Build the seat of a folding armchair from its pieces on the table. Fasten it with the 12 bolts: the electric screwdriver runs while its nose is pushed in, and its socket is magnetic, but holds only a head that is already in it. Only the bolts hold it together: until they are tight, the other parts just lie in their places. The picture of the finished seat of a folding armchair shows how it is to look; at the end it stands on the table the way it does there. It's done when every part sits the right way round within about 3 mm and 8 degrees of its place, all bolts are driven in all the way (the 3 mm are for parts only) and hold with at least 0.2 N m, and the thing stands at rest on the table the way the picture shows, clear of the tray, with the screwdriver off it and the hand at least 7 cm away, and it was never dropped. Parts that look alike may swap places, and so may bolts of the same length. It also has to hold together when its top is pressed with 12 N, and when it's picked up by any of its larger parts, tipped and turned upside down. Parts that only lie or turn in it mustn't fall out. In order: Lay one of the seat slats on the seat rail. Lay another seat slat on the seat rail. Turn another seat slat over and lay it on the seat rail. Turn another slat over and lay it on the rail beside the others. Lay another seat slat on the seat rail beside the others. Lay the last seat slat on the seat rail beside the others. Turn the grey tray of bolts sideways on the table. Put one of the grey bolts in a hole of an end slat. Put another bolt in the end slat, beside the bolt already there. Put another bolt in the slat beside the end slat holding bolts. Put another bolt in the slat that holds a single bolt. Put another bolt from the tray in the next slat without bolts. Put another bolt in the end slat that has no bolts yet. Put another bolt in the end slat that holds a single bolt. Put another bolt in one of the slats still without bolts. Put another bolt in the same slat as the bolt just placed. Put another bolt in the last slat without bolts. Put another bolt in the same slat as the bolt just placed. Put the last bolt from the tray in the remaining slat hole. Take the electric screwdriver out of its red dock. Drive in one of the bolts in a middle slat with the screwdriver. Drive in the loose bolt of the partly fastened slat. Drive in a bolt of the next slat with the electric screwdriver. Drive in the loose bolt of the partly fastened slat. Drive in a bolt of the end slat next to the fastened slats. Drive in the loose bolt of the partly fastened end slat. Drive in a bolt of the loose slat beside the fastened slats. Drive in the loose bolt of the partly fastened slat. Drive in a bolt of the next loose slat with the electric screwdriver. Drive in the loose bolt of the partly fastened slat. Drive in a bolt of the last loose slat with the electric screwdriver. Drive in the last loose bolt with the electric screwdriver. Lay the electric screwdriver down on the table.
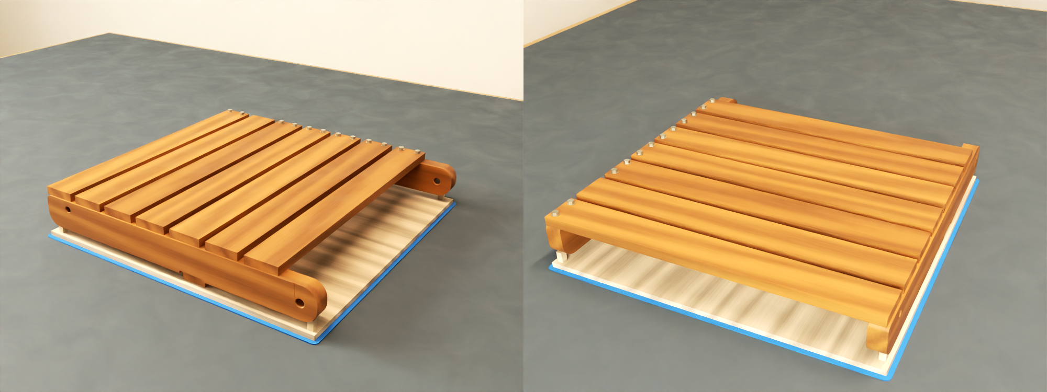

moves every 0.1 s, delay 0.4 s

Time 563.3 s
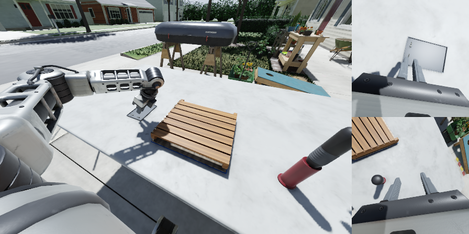C540 R609531301503578562566452558052e626527209 L456593369451584523543500590013e419538323 E528540

L497506501
hold
hold
hold
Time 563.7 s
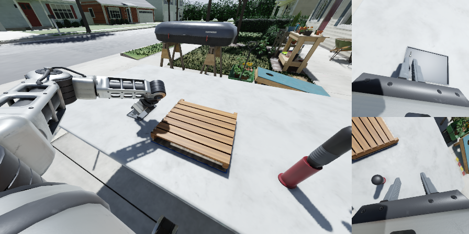C540 R609530301503578562566452558052e626527209 L449597371438572530543500590009e421538324 E528540

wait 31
L497501501500497500500
L493502503500493500500
L490502505500491500500
L489502505500490500500
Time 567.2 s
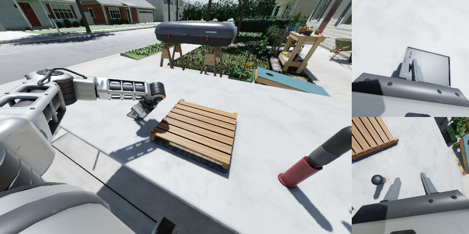C540 R609530301503578562566452558052e626527210 L449597371438572531544500590009e421539324 E528540

L489503504500491500500
L490505504500493500500
L494505503500495500500
L498503502
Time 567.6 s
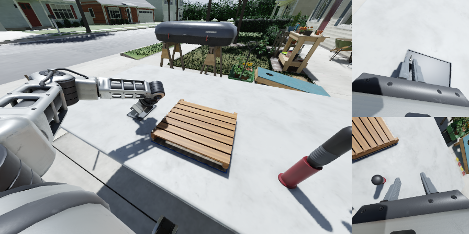C540 R609530301503578562566452558052e626527210 L446598372435572524534500594009e422539324 E528540

L501501502
L502500504
hold
L501501501
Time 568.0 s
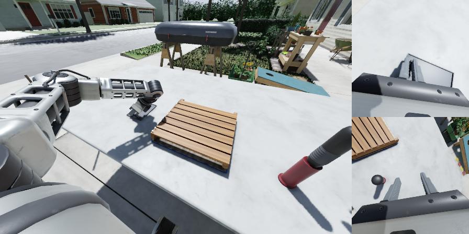C540 R609530301503578562566452558052e626527209 L443600374433572517525500597009e423540324 E528540

hold
L500502500
L499503500
L500503500
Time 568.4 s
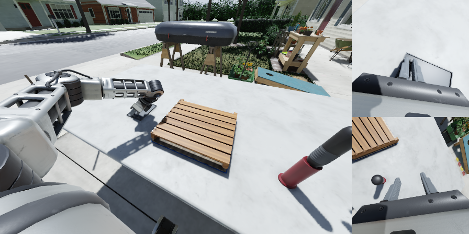C540 R609530301503579562566452558052e626527209 L443600375433572517525500597009e424541325 E528540

L500502500
hold
L500502500500500500491
hold
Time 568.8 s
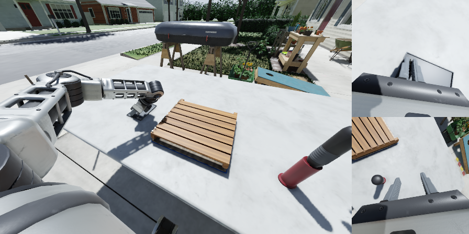C540 R609530301503578562566452558052e626527210 L443601375433572518525500597009e424541325 E528540

hold
hold
hold
hold
hold
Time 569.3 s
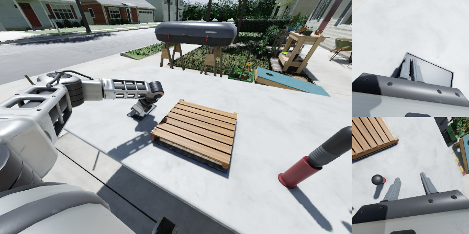C540 R609530301503578562566452558052e626527210 L443601375432571518525500597006e424541325 E528540

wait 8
L500501500
L501494500499500498500
L503483499499500497500
L508481498497501494500
L514488496495501489500
L519494496493501485500
L522495495492501483500
L523495495492502483500
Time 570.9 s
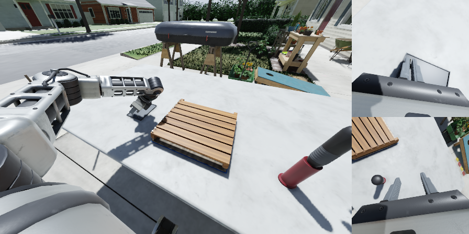C540 R609530301503579562566452558052e626527210 L444596374435574517525500597006e423540325 E528540

L523495494492502483500
L522496494492502483500
L522496495492501482500
L523495495493501482500
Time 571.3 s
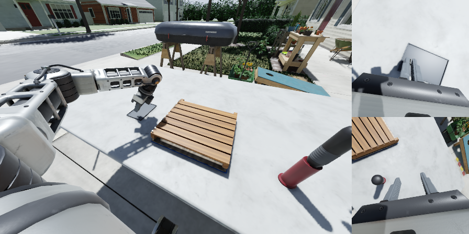C540 R609530301503578562566452558052e626527210 L453593372453588510528504596006e421538324 E528540

L523494495493502482500e497497499
L523494494493502482500
L523494494493502482500
L523494494494502482500
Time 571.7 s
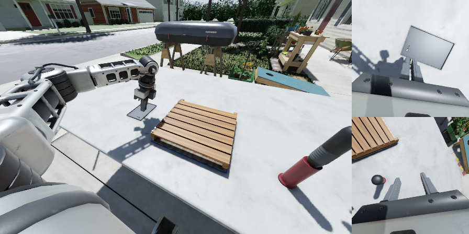C540 R609530301503578562566452558052e626527210 L462591370477597500532508595006e420537323 E528540

L524493495494502482500
L524493495494502482500
L523492494494502482500
L523491494495501482500
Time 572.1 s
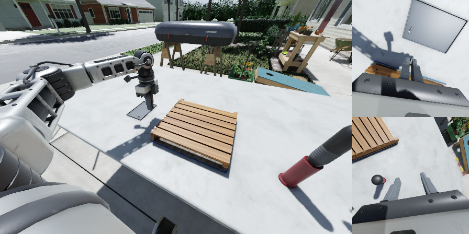C540 R609530301503578562566452558052e626527210 L472588368503599490537508593006e419536323 E528540

L523491495495501481500
L522492496495502482500
L520493495495502483500
L516501495496501487500
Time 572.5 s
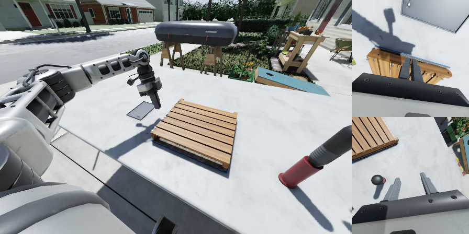C540 R609530301503578562566452558052e626527210 L482585365529594481541506591006e418538322 E528540

L510512498498500492500
L505513499499500496500
hold
hold
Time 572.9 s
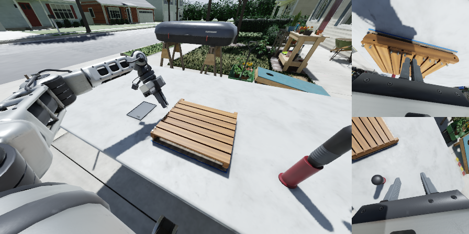C540 R609530301503578562566452558052e626527210 L491582363551582474544501590006e418541322 E528540

hold
hold
hold
hold
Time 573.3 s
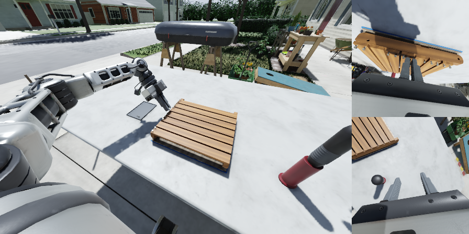C540 R609530301503578562566452558052e626527210 L493585363555579473544500590006e418544322 E528540

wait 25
L500501500
L500502500
L500502500
L500502500
L500502500
hold
L500501500
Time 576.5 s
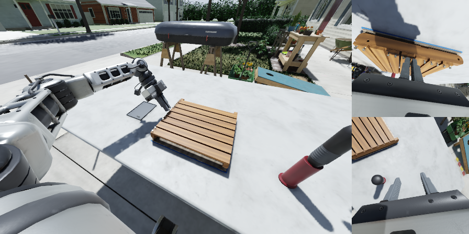C540 R609530301503578562566452558052e626527210 L493586363555579473544500590006e418544322 E528540

L500502500
L500502500
L500502500
L500502500
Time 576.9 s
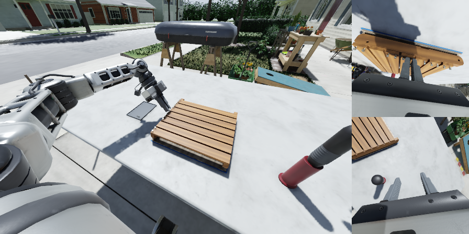C540 R609530301503578562566452558052e626527210 L493586363555579473544500590006e418544322 E528540

L500503500
hold
hold
hold
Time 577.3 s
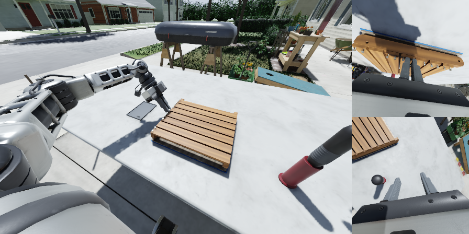C540 R609530301503578562566452558052e626527210 L493587363555579473544500590006e418544322 E528540

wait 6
L500500500500500500515
L500500500500500500503
L500499499
L500492500
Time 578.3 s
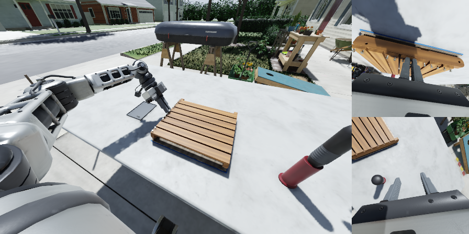C540 R609530301503578562566452558052e626527210 L493588363555579473544500590006e418544321 E528540

L499487500501500501500
L495487500503500505500
L491492500505501510504
L487499501508501514500
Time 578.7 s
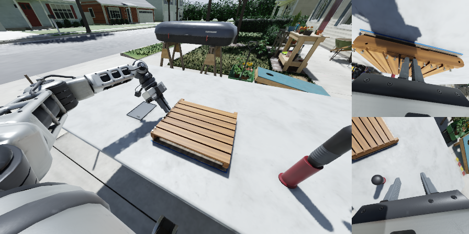C540 R609530301503578562566452558052e626527210 L493588363555579473544500590009e418544322 E528540

L485505502509500516500
L484508501509500517500
L484507501510501517500
L484507501510501517500
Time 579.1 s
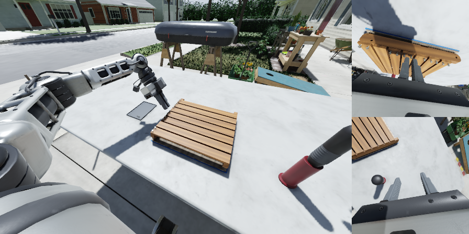C540 R609530301503578562566452558052e626527210 L491583363549584476545500590011e417542322 E528540

L484506502509501517500
L484506502509501517500
L484505501510501517500
L484505501510501517500
